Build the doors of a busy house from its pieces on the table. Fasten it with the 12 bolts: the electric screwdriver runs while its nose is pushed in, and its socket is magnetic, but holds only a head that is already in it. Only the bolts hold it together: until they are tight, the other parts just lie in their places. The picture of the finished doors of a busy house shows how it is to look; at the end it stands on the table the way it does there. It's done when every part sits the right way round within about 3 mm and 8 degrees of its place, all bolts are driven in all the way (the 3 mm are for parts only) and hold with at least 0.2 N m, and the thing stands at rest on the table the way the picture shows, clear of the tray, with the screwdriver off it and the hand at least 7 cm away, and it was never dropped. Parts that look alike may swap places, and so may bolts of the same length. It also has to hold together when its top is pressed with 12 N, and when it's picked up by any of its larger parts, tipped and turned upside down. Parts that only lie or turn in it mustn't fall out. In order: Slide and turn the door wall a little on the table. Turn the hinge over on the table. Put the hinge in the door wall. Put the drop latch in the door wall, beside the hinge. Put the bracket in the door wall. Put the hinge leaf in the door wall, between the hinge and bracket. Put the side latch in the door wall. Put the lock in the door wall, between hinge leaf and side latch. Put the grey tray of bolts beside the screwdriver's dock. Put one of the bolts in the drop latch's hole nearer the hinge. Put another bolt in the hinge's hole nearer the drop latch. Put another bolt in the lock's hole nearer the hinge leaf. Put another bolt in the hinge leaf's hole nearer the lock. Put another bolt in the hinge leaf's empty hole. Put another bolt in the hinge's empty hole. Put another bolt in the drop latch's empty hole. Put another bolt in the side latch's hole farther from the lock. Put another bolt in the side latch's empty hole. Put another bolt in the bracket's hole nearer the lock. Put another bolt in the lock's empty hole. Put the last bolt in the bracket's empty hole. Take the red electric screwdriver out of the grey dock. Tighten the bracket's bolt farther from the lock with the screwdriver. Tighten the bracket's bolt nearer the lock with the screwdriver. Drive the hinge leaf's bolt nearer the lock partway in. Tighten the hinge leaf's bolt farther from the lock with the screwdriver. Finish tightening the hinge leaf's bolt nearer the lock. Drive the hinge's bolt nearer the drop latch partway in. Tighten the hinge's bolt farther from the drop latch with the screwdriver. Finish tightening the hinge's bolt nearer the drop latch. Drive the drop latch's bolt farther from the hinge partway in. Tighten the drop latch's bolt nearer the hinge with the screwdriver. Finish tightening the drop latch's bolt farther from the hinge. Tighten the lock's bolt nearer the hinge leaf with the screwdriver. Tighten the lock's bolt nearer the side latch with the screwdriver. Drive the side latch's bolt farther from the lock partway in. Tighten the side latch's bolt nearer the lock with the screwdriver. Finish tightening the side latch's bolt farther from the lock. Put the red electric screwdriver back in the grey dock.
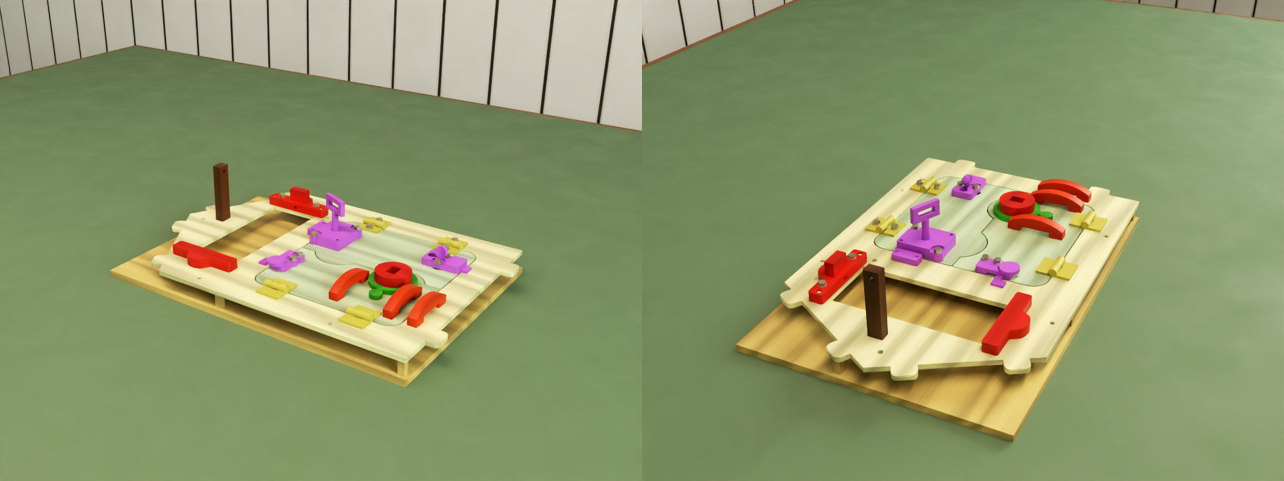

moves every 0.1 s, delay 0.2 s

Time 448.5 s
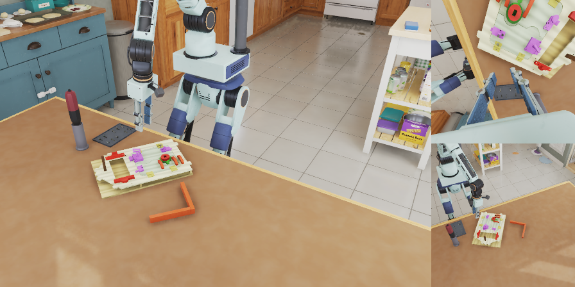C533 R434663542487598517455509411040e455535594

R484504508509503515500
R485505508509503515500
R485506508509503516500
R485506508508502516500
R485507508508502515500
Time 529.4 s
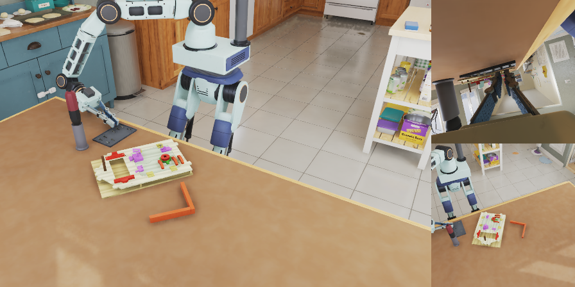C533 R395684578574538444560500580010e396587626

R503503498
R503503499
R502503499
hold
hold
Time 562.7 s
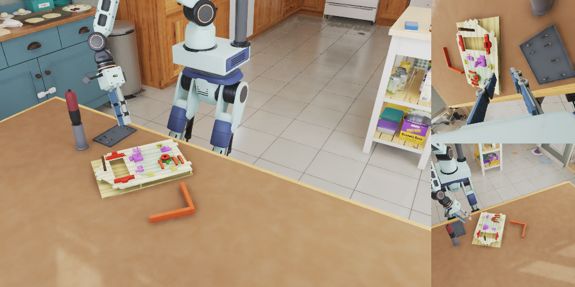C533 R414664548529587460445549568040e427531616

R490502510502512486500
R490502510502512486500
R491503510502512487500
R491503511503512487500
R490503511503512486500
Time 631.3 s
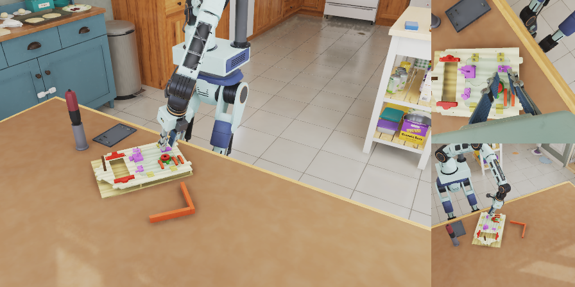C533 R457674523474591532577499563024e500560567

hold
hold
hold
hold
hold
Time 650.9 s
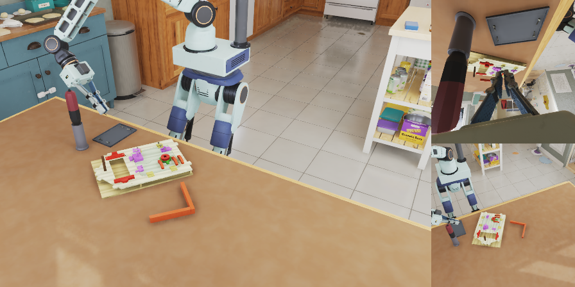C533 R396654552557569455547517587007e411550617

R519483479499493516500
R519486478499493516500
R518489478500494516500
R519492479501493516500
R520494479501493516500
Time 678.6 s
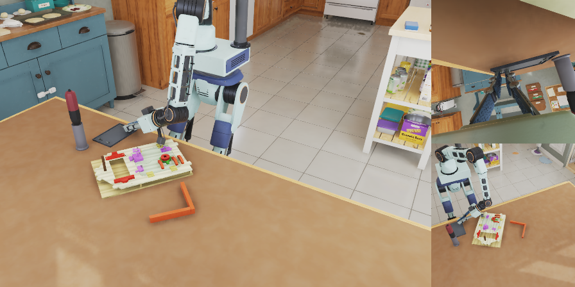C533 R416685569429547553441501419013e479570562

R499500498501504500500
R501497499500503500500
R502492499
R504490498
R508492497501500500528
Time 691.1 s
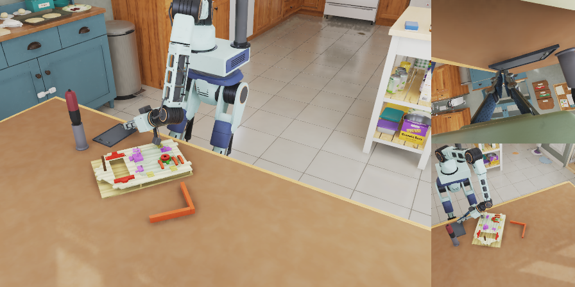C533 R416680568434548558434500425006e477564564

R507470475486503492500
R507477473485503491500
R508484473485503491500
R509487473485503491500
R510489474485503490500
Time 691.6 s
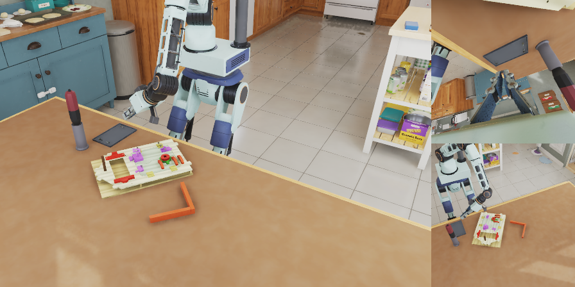C533 R419664556445570546431492428006e472543575

R509491474485503490500
R508494474485504490500
R508495473486504490500
R508495473486504489500
R509496474485504489500
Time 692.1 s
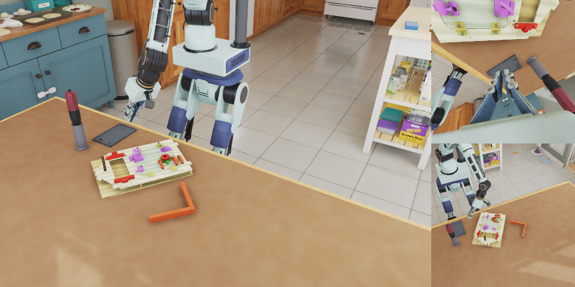C533 R424659543460587529425487435006e467535583

R509499476485504489500
R509501476486504489500
R509504475487504488500
R509505474487503488500
R508507473486504488500
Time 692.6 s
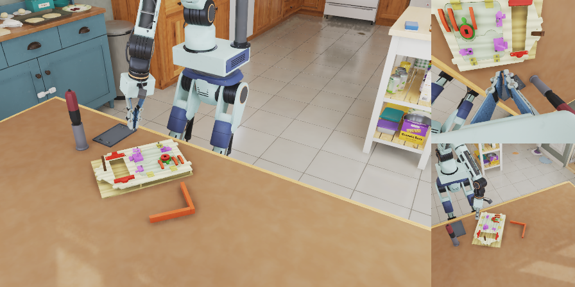C533 R429658527483598504417488446006e457532590

R508508473486504488500
R507511474487504488500
R507515475488504488500
R506518480490503490500
R505520485492502492500
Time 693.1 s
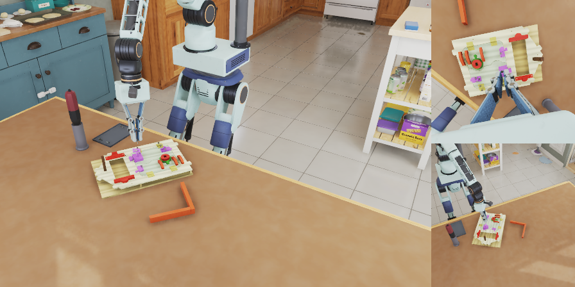C533 R433662514502598483411494454006e446535592

R503518490495501495500
R502516495497501497500
R501514498
R501511501
hold
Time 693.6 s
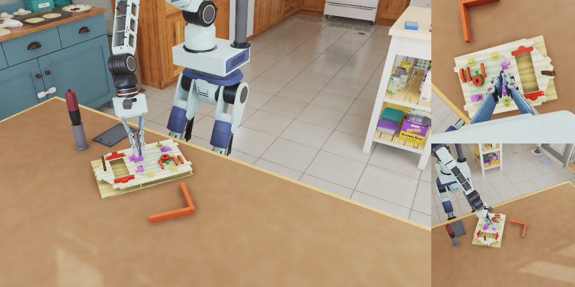C533 R436671507514595470409500458006e435545591

R500502500
hold
hold
hold
hold
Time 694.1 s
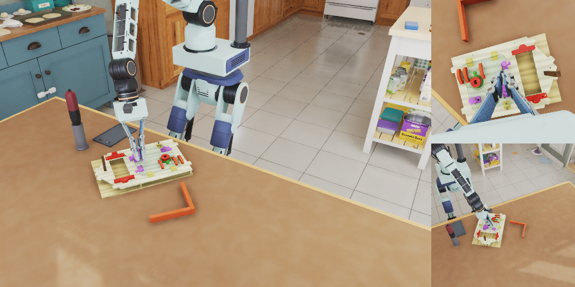C533 R436674507514594470409500458006e434547590

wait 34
R499502500
R498505501
R498506501
R498505501500501501500
hold
R500501500
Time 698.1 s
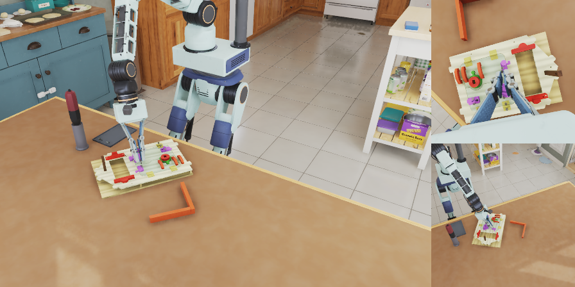C533 R435676507514594470409500458006e434548589

hold
hold
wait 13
R500500499501500499500
R500499499502500499500
hold
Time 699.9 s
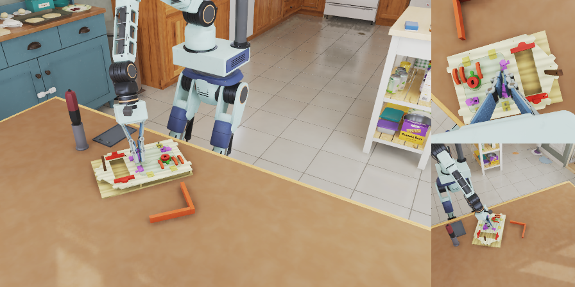C533 R435677507513595470409500459006e434548589

hold
hold
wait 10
R500502500
R500505500e502505500
R500505500
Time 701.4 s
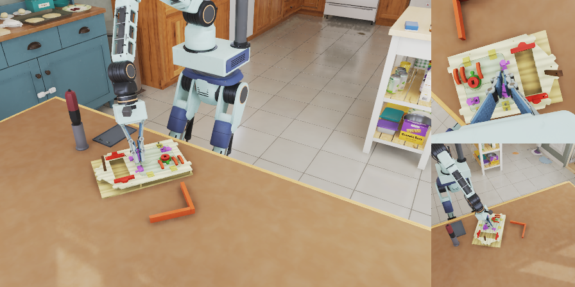C533 R435676507514595472409501459006e434548589

R501502500
hold
hold
hold
hold
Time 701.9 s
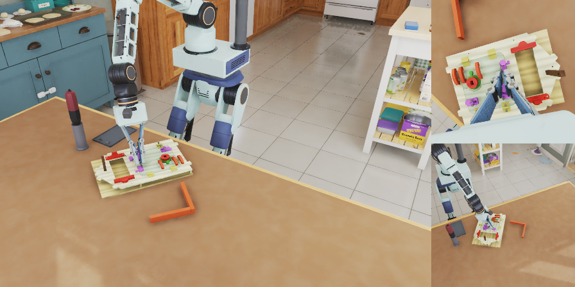C533 R435678507514595472409501459006e435550588

hold
hold
hold
hold
hold
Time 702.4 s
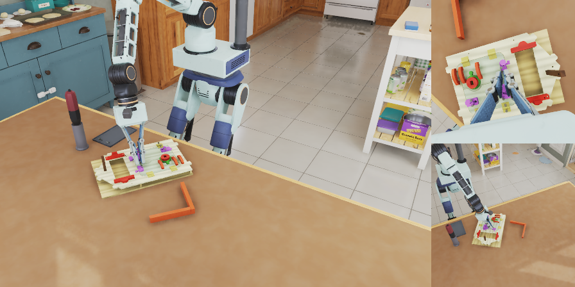C533 R435678507514595472409501459006e435550588

hold
hold
hold
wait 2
R500501500
R500503500
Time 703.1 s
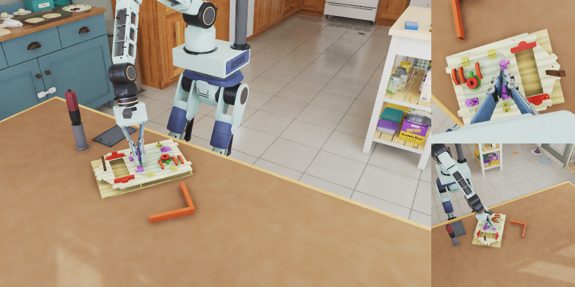C533 R435678507514595472409501459006e435550588

R500504500
hold
hold
hold
hold
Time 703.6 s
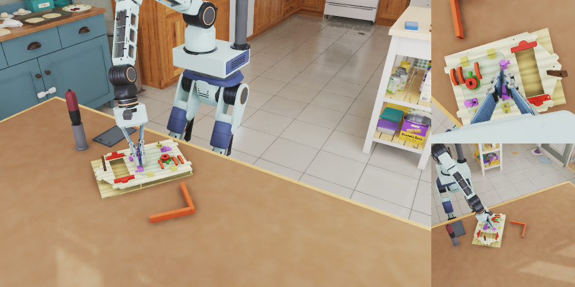C533 R435679507514595472409501459006e435551588

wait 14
R500500500500500500503
hold
R500499500
R500496501
R500493501
R500491501
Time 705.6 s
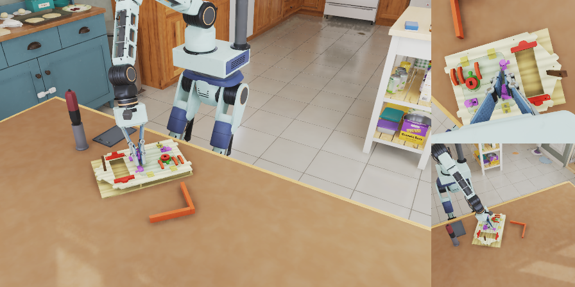C533 R435678507514595472409501459009e435550588

R500491501500500500515
R500493501
R500495500
hold
hold
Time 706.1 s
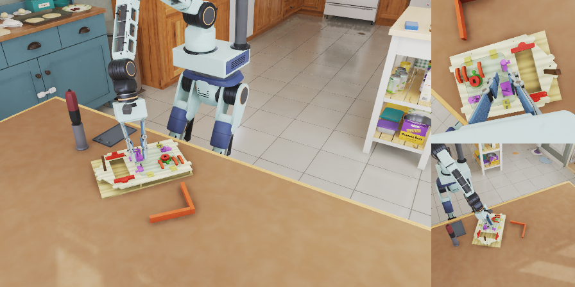C533 R435675507514595471409501459024e435547590

hold
hold
hold
hold
hold
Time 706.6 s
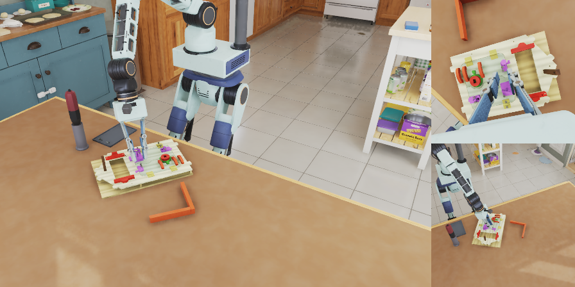C533 R435674507514595472409501459024e436547590

hold
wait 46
R500499500
R499494500
R499488501501500500516
R497481503502499502500
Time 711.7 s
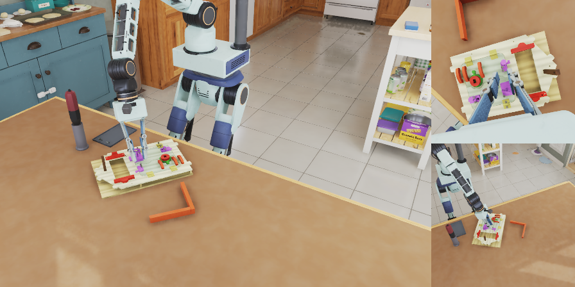C533 R435674507514595472409501459024e436547590

R494476506504498505500
R491475510508496509500
R488478514511495512500
R486483516512495513500
R485488517512495513500
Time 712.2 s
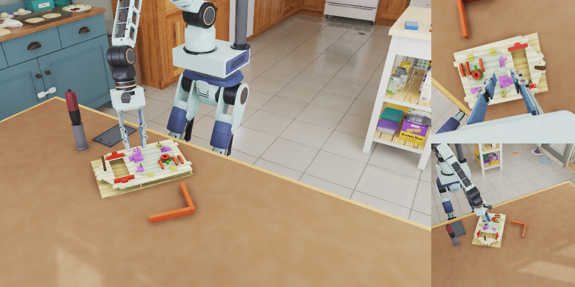C533 R432662511505598480411496455040e445538591

R486492517513494513500
R486494517513494512500
R486496517513495512500
R486498517514495512500
R486500516514495512500
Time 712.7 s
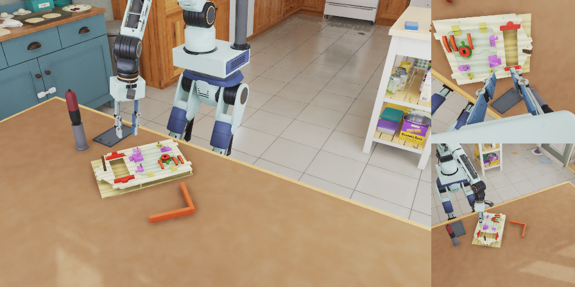C533 R425657519485599500418488445040e454536588

R486502517514495512500
R487504518515495511500
R487504517515495511500
R486506517515495511500
R486508517514495510500
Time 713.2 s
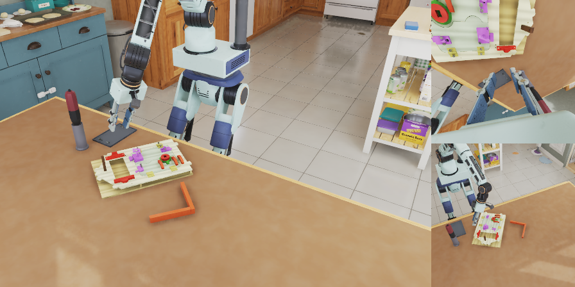C533 R417657529463590522426487434040e462541581

R486511517515496510500
R486513517515496510500
R487517516515496509500
R487519516514497509500
R489522513511498507500
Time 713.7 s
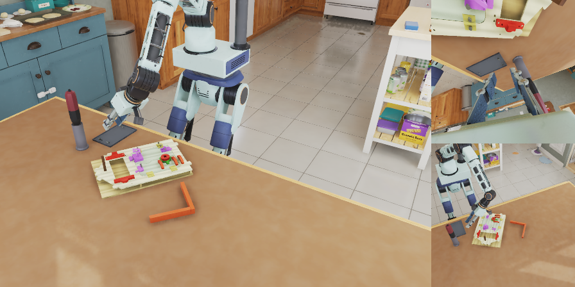C533 R409663538445572541435493425040e467552572

R492523511509498505500
R495520507506498503500
R497517503
R498513501500500501500
R499510501
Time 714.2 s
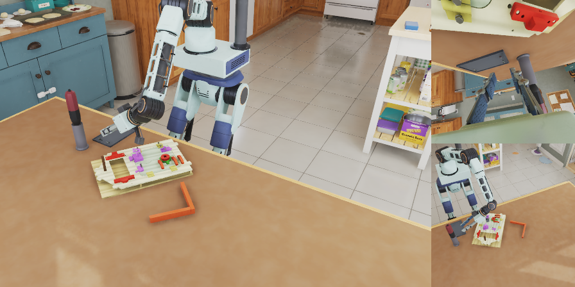C533 R404675544435556552438502421040e469570563

R500505500500500500500
hold
hold
hold
hold
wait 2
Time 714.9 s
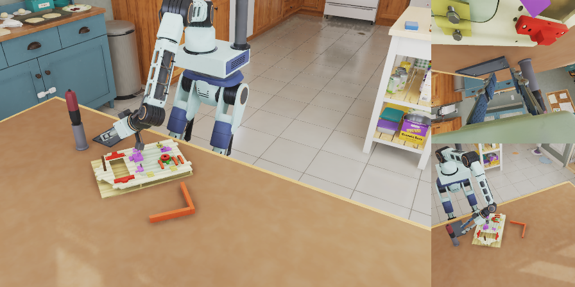C533 R403678545435555552438501421040e469573563

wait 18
R500501500500500500472
R498504501
R496506501
R495507502
R495507502
R496508503
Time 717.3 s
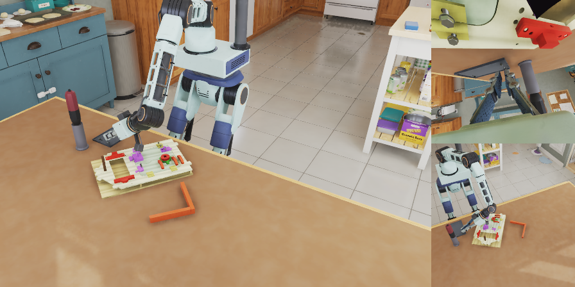C533 R402681545435555552438502421012e468574562

R497508502
R498508501
R499506500500499500500
R501503501500497500500
R502501501500495499500
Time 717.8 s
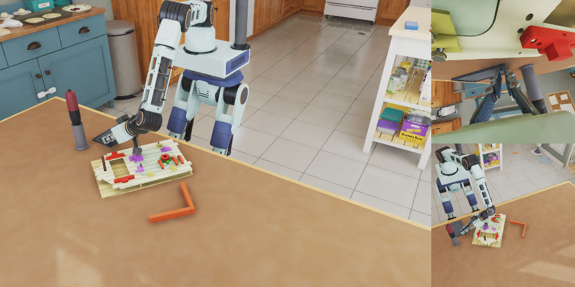C533 R400684546435555552438502421012e467577562

R502501502500495499500
R502501502499495499500
R501501502500495499500
R501499501500496500500
R501499501500496500500
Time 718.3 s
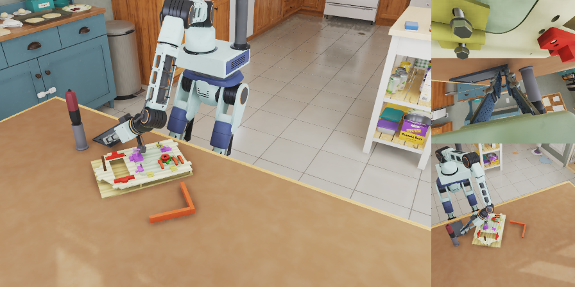C533 R401685547431556546446502416012e469574562

R501500501500495500500
R501500502500495500500
R501500502500495500500
R501500502500495500500
R501500502500495501500
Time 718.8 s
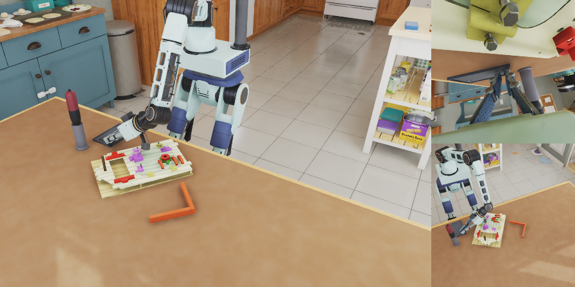C533 R402685548427556539453502412012e472571563

R501500502500496501500
R502498502501496500500
R502495501
R502492499500499500500
R504491498
